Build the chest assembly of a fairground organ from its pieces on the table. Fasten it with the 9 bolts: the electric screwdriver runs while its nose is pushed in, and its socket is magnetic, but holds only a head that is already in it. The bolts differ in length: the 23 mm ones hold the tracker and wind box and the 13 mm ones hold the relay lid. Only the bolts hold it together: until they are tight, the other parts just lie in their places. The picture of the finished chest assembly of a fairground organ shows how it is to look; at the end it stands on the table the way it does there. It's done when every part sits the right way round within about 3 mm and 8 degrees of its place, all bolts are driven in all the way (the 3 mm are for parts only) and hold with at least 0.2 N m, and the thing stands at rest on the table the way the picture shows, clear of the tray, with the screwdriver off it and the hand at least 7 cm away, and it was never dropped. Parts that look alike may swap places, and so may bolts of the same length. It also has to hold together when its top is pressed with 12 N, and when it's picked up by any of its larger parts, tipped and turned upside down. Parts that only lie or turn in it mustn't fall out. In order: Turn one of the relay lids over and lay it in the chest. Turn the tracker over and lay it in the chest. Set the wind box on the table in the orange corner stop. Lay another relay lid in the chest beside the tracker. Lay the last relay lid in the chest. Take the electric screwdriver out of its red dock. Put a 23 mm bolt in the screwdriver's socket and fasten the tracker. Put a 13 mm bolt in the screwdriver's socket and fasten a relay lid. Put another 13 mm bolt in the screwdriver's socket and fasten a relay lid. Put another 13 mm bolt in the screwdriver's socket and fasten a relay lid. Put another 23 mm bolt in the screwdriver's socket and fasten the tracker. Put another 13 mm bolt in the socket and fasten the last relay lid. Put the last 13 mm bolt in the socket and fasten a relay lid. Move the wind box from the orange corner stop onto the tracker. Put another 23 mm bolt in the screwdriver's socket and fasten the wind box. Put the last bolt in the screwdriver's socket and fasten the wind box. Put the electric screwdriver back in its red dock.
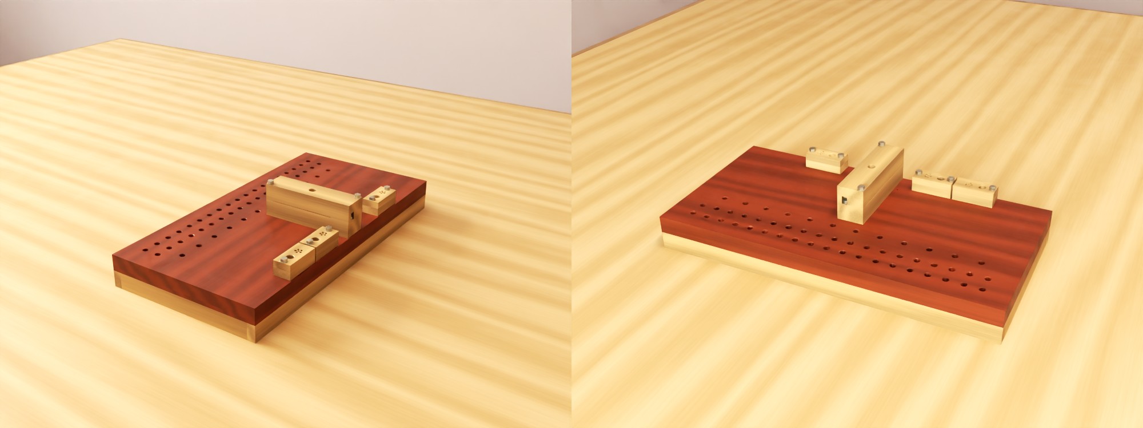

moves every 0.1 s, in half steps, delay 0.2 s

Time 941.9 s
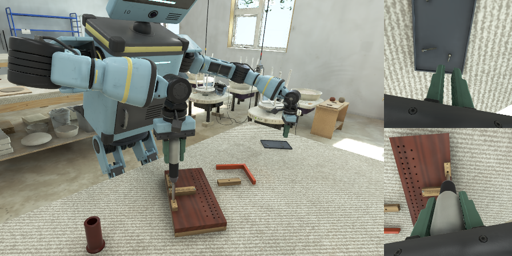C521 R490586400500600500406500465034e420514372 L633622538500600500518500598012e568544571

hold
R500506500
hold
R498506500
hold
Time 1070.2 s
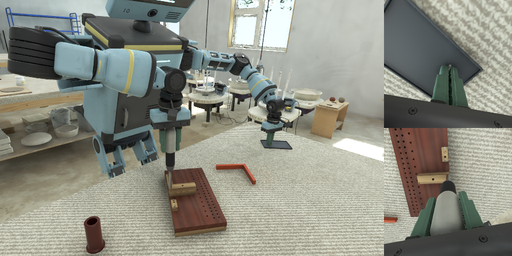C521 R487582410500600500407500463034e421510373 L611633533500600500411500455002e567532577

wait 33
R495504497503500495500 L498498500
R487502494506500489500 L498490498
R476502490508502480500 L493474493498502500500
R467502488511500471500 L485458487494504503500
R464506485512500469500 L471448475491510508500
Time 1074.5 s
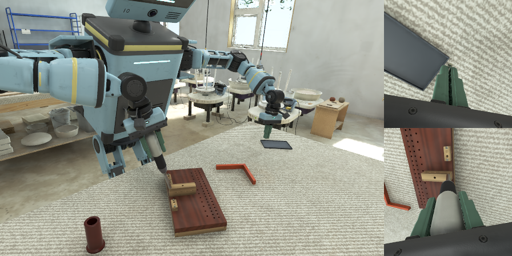C521 R476583405530595512412532466034e389518371 L601619524491599490407488466002e564529584

R497488496 L419478428469528520500
R500484500 L421484428467528519500e508500488
R498490500500500498500e496494501 L420490426467526517500
R498496500 L420494426464524515500e511508482
L417496429462524516500
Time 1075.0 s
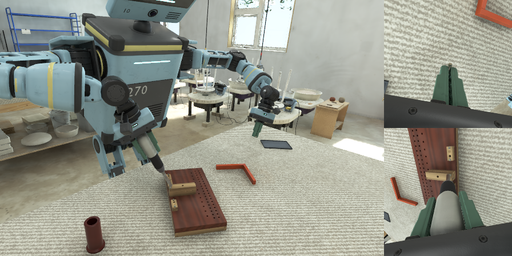C521 R473582404540591515416542467034e379521373 L580610505469590469406466495002e563529584

L417494429462522514500
L417498429462522514500
L420494424460520512500
L422494426459518510500
L423494429457516508500
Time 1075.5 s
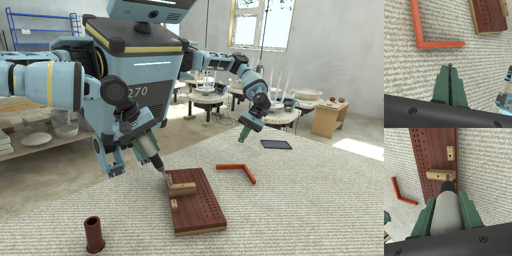C521 R473582404540590515416543467034e378520373 L558609485450571450413459529002e567533578

L423494429457514508500
L423494429457514508500e502552457
Re498504500 L419494428456512506500
L419494430456510506500
L419496432456508506500
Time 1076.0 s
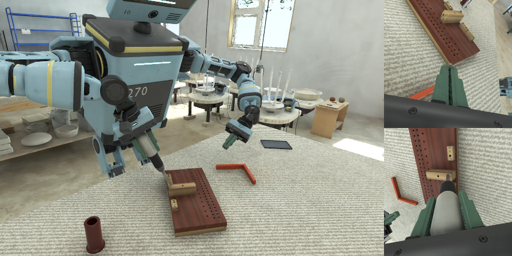C521 R473582404540590515416543467034e378520373 L537606466436544437423469556002e569544567

L425490431454506505500
L427494437458504504500e468578453
L434496442466502505500
L445496450478502502500
L456498462486500503500
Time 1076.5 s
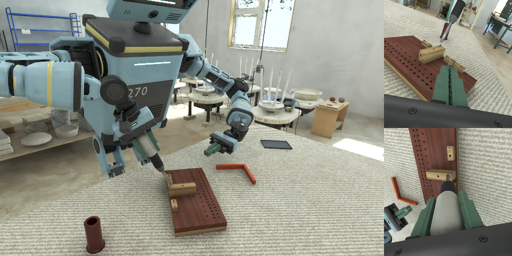C521 R473582404540590515416543467034e378520373 L516604447430513430429492570002e564565555

L471498475
L483502487
L493502495
hold
hold
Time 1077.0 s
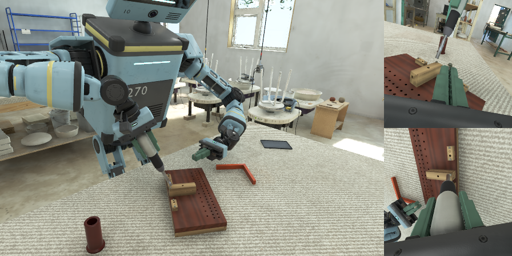C521 R473582404540590515416543467034e378520373 L506604437430503429429499570002e559574547

hold
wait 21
R503494504500500502500
R508488511
R521478522497500507500
R531466533496500511500
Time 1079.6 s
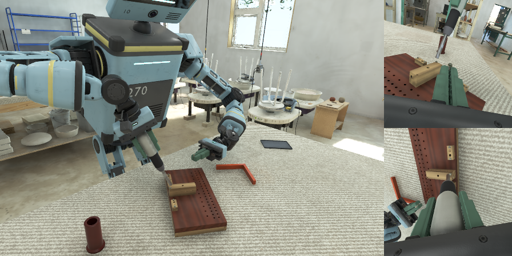C521 R474581405539591515415542467034e379520373 L506604437430504429429499570002e559574547

R543456543494500513500
R548452550493500516500
R552450555493500518500
R554448555493500518500
R553450553493500518500
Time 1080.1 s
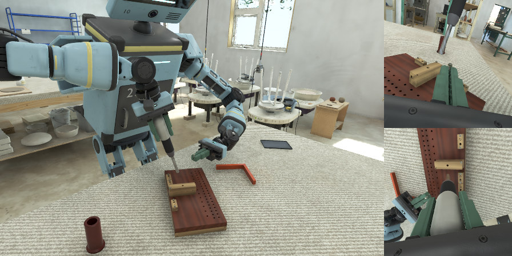C521 R483571415528596510411530465034e399512371 L506604437430504429429499570002e559574547

R550454549493500518500e603448535
R549460552495500515500
R549468554495500515500
R545484550493500516500
R541492545494500513500
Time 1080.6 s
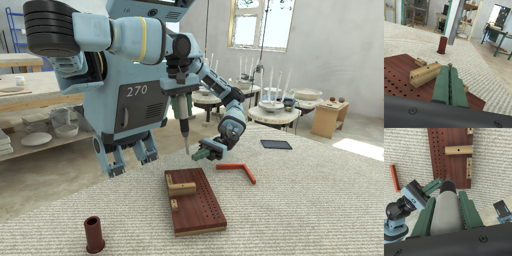C521 R498559431510599504407510464034e433497381 L506604437430504429429499570002e558574547

R531498533496500511500
R520500520497500507500
R510500510
hold
hold
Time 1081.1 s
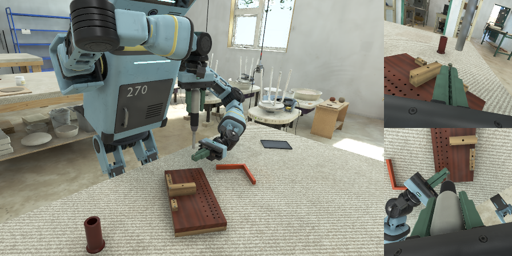C521 R506559439501600500407501464034e446495389 L506604437430504429429499570002e558574547

hold
hold
L500500500500500498509
R500498500500500502500
hold
hold
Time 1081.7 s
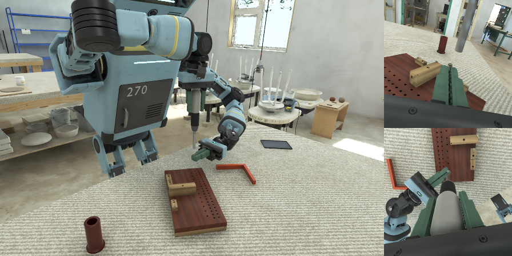C521 R506559439501600500407501464034e447495389 L506604437430504429429500570002e558574547

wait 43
R500504498
R501510496
R503516493
R503516493
R503514495
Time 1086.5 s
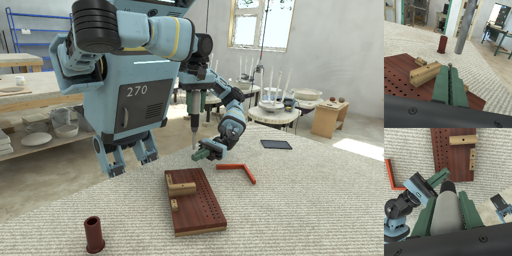C521 R506560439500600500407500464034e447496389 L506604437430504429429500570003e558574547

R502510498 L500498500
R500510500
R500508500
R500504502 L500500500500500500509
R500502502
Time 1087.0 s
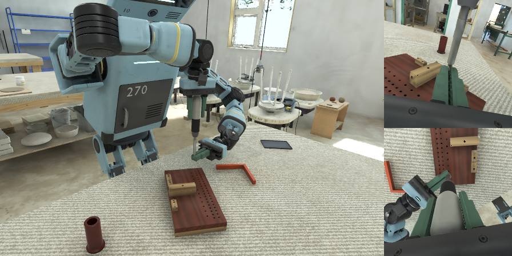C521 R507564438500600500407500464034e448498389 L506604437430504429429500570003e559574547

R496502503
R496502499
R499502496
R503502495 L500498500498500502500
R506500501
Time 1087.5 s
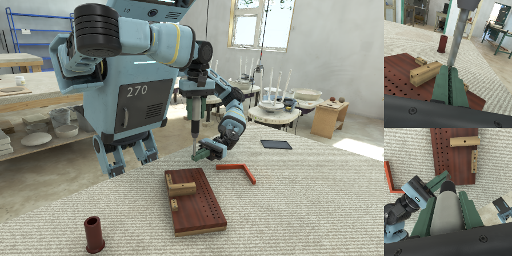C521 R506565438501600500407501464034e448498388 L506604437430505429429500570003e559574547

R505500505
R499498506
hold
R496500499
R499502496
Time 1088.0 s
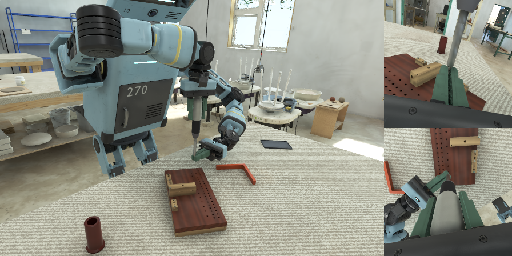C521 R507565438500600500407500464034e449498389 L506604438430504429429500570003e558574547

R500506498e500498500
R502508502
R500510502
R500504500
hold
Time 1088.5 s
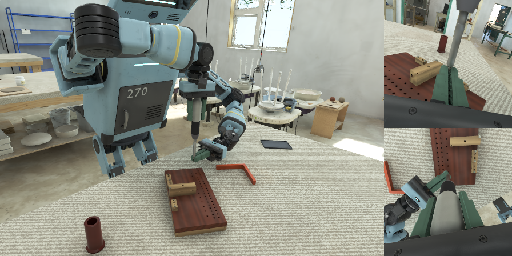C521 R507566438500600500407500464034e448498389 L506605438430504429429500570003e559575547

hold
R500506500
R500502502
R498496500
R498492500
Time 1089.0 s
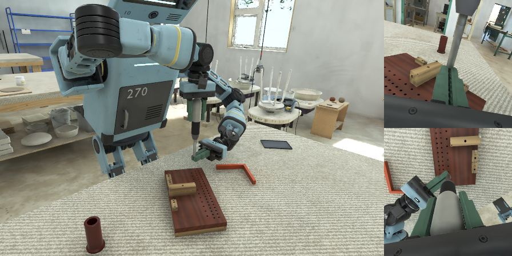C521 R507566438500600500407500464034e448499389 L506604437430504429429500570003e559575547

hold
hold
hold
hold
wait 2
L500500500
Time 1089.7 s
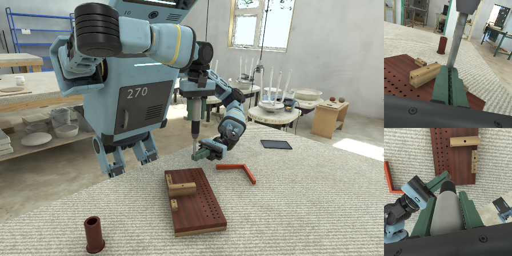C521 R507565438500600500407500464034e448498389 L506604437430503429429500571003e559575547

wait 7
L500500500502500500514
L500500500502500500511
hold
hold
hold
L503500504
L508500509
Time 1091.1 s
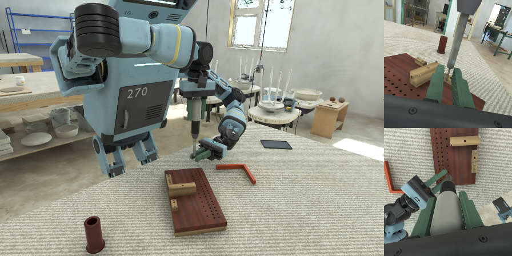C521 R507565438500600500407500464034e448498389 L506604437430504429429499571014e559575547

L518494519
L528486529498500500540
R499498494 L541474541498500500540e512464540
R499500486 L548460550500500500538
R498504470 L553444553
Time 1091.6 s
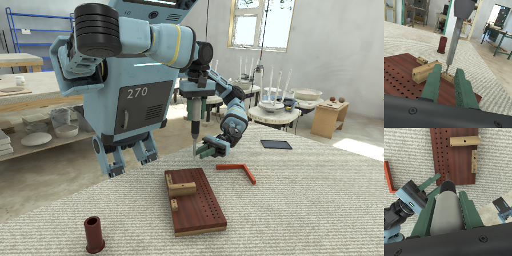C521 R507565438500600500407500464034e448498389 L511602442430504429429500570029e560573551

R497510454 L554438557
R499506443 L553436551
R497508442 L547442544
R496514450 L535458532
R499518462 L520474520
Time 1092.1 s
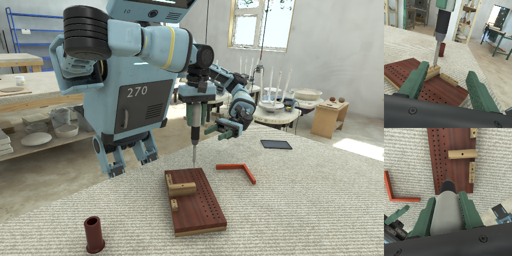C521 R506568425500600500407500464034e442500384 L526585458430504429429500570060e564556569

R502518477 L510488508
R502512489 L505496503
R500506498
L500500500
hold
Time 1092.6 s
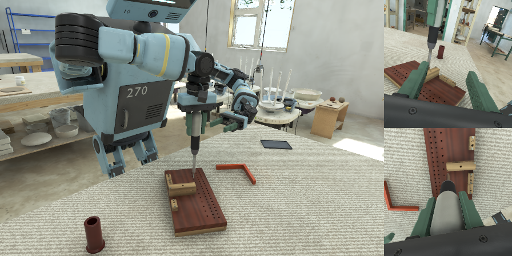C521 R506572419500600500407500464034e440503382 L529581461430504429429500570060e564553572

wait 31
R500498498
R502502498
R503508495
R503510495
R501508496
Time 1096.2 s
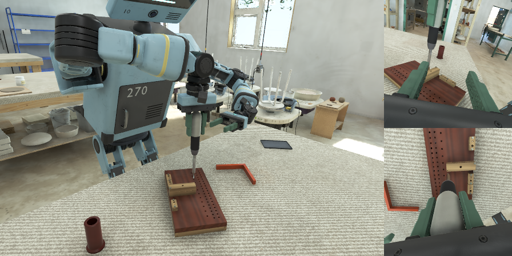C521 R506572419500600500407500464034e440504382 L529581460430504429429500570060e564553572

R501506496
R500508498
R500506500
R500506502
R500504500
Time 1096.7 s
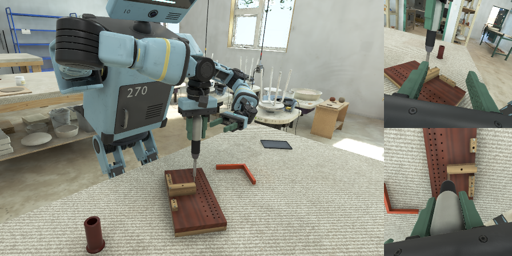C521 R507575418500600500407500464034e440506381 L529581460430504429429500570060e564553572

hold
R500504500
R500506500
hold
hold
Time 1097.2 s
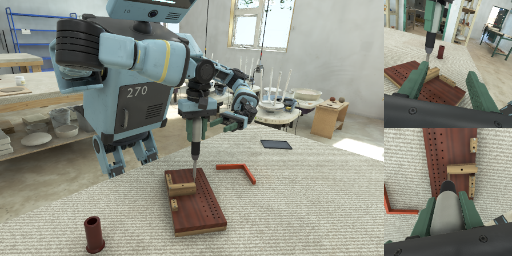C521 R507576418500600500407500464034e440506381 L529581460430504429429500570060e564553572

hold
hold
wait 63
R500500500
R500496500
R498494500
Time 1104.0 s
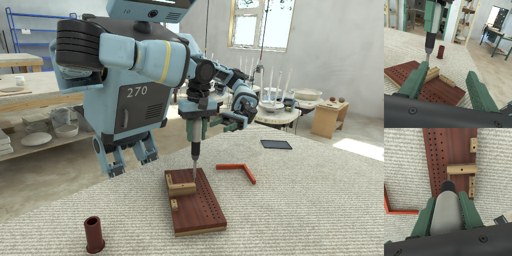C521 R507576418500600500407500464034e440506381 L529581460430504429429500570060e564553572

hold
R500496500
hold
R502500500
R500502500
R500504500
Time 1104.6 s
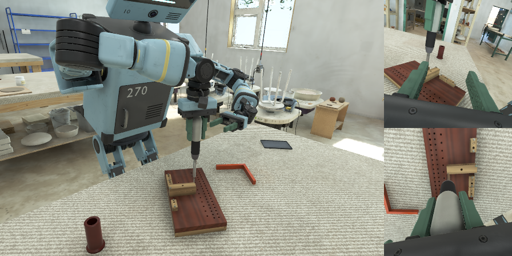C521 R507575418500600500407500464034e440506381 L529581460430504429429500570060e564553572

R500504500
R500502500
R500502500
R500500500
hold
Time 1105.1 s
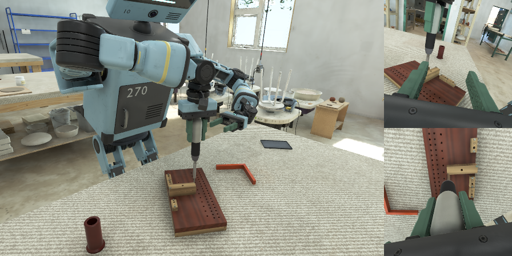C521 R507577418500600500407500464034e440506381 L529581460430504429429500570060e564553572

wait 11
R500500500
R500504500
R500508500
R500512502
R500512502
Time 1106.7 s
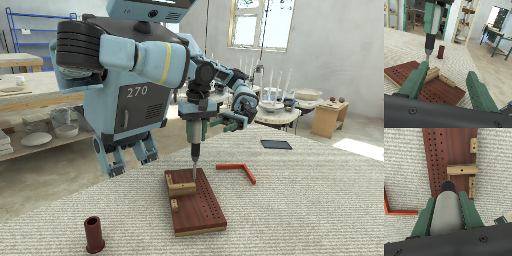C521 R507577418500600500407500464034e441507381 L529581460430504429429500570060e564553572

R500510502
R500506500
R500506500
R500508500
R500508500
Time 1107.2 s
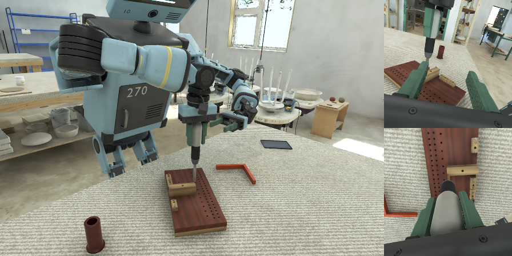C521 R507580418500600500407500464034e441508381 L529581460430504429429500570060e564553572

R500508500
hold
hold
R500508502
hold
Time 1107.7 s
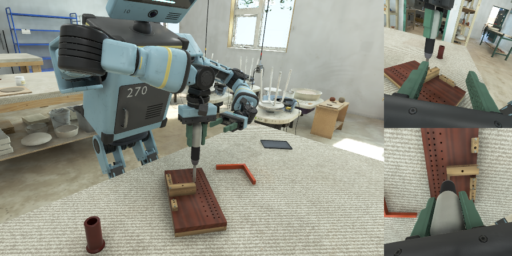C521 R507581418500600500407500464034e441508381 L529581461430504429429500570060e564553572

R498506500
R498506498
hold
R500506498
R502506500
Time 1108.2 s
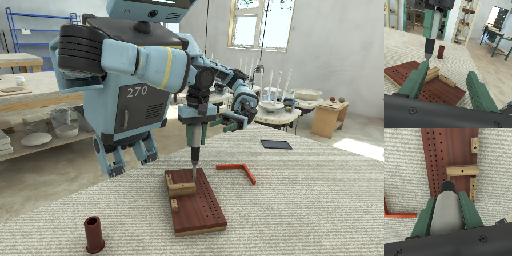C521 R507581418500600500407500464034e441508381 L529581461430504429429500570060e564553572

R502506502
R500506502
hold
R500508500
hold
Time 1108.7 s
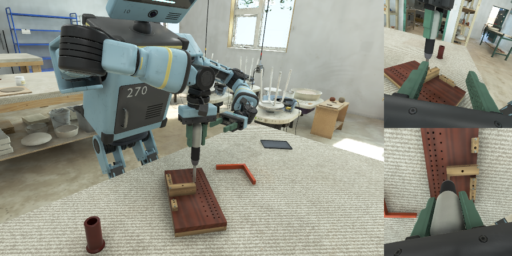C521 R507581418500600500407500464034e442508381 L529581460430504429429500570060e564553572

hold
hold
hold
hold
hold
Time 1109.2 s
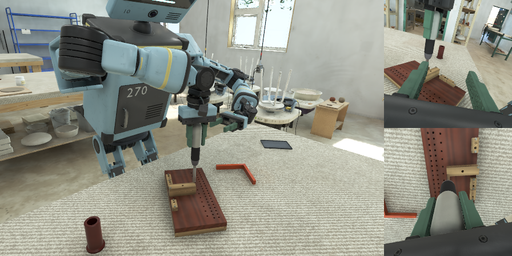C521 R507581418500600500407500464034e442509381 L529581461430504429429500570060e564553572

R500508500
hold
hold
R498508500
hold
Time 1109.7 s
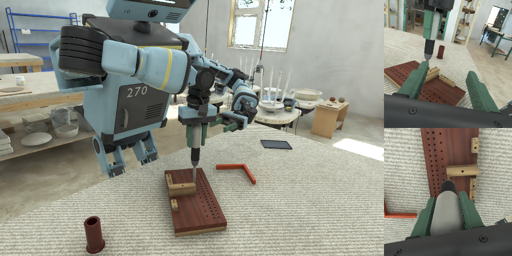C521 R507581418500600500407500464034e442509381 L529581461430504429429500570060e564553572

hold
hold
hold
R500506502
hold
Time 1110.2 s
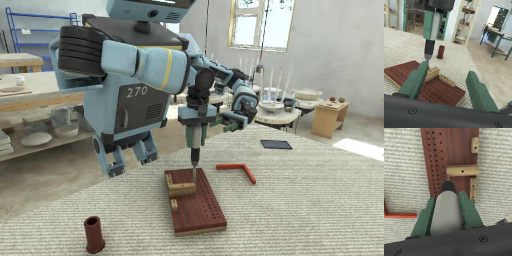C521 R507582418500600500407500464034e441509381 L529581461430504429429500570060e564553572

hold
R500506500
R500508500
hold
hold
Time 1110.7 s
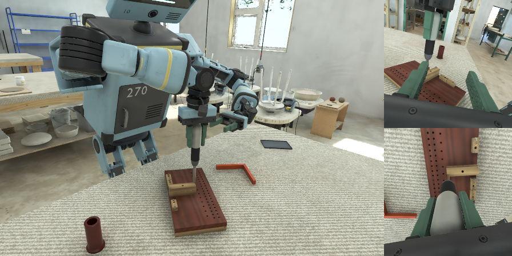C521 R507582418500600499407500464034e442509381 L529581460430504429429500570060e564553572

hold
R500508500
hold
hold
hold
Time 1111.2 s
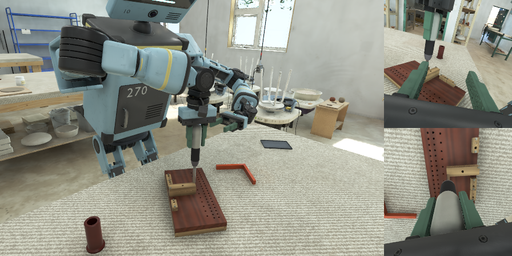C521 R507582418500600500407500464034e442509381 L529581461430504429429500570060e564553572

hold
R500508500
hold
hold
hold
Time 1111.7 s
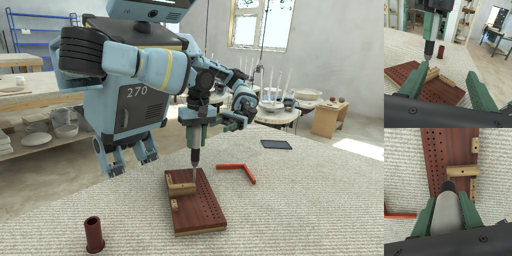C521 R507582418500600500407500464034e442509381 L529581461430504429429500570060e564553572

hold
hold
hold
hold
hold
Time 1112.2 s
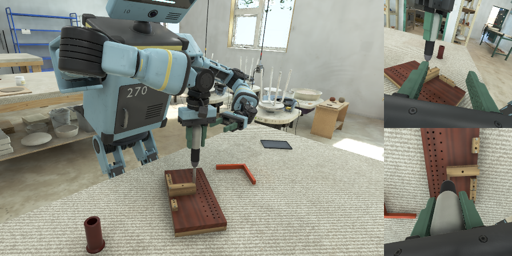C521 R507582418500600500407500463034e442509381 L529581461430504429429500570060e564553572

hold
hold
hold
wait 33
R498506498501500496500
R491502498504500491500
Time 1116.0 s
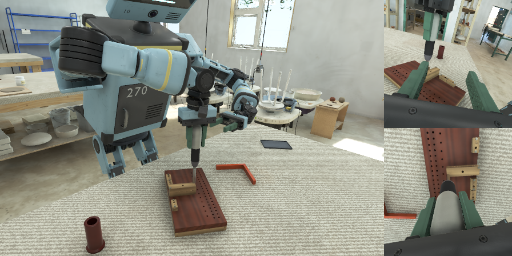C521 R507582418500600500407500464034e442509381 L529581461430504429429500570060e564553572

R484500493507500484500
R474502491510500476500
R467504488512500469500
R465506487512500467500
R469508488512500469500e406522476
